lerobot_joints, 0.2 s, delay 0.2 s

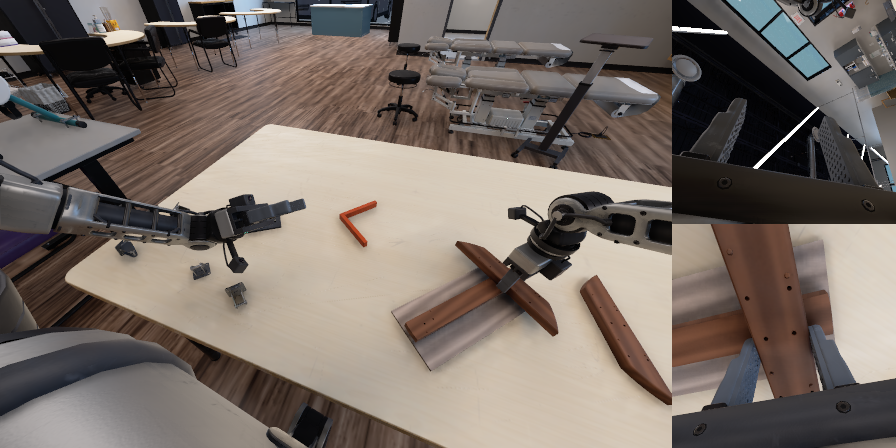R joints 93 25 -127 68 -72 59 -14, 540 -202 40, 0 0 -100, 77 -64 0, 45. L joints 70 79 -117 102 39 72 64, 383 249 220, 40 -85 34, 80 14 -59, 67. Torso joints 393. Base. Head 25 45. Camera 114 34 509, 64 30 -71, 42 -91 0
{"right_j1.pos": 93.3, "right_j2.pos": 25.3, "right_j3.pos": -126.6, "right_j4.pos": 67.5, "right_j5.pos": -71.8, "right_j6.pos": 59.2, "right_j7.pos": -13.9, "right_grip.pos": 41, "left_j1.pos": 70.0, "left_j2.pos": 79.3, "left_j3.pos": -116.8, "left_j4.pos": 101.6, "left_j5.pos": 38.7, "left_j6.pos": 71.7, "left_j7.pos": 64.3, "left_grip.pos": 61, "t1.pos": 393.3, "forward.pos": 0.0, "left.pos": 0.0, "turn_left.pos": 0.0, "pan.pos": 24.9, "tilt.pos": 45.1}

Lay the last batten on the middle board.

{"right_j1.pos": 93.3, "right_j2.pos": 25.4, "right_j3.pos": -126.6, "right_j4.pos": 67.6, "right_j5.pos": -71.8, "right_j6.pos": 59.2, "right_j7.pos": -13.9, "right_grip.pos": 58, "left_j1.pos": 70.0, "left_j2.pos": 79.3, "left_j3.pos": -116.8, "left_j4.pos": 101.6, "left_j5.pos": 38.7, "left_j6.pos": 71.7, "left_j7.pos": 64.3, "left_grip.pos": 61, "t1.pos": 393.3, "forward.pos": -0.2, "left.pos": 0.0, "turn_left.pos": 0.0, "pan.pos": 24.8, "tilt.pos": 45.1}
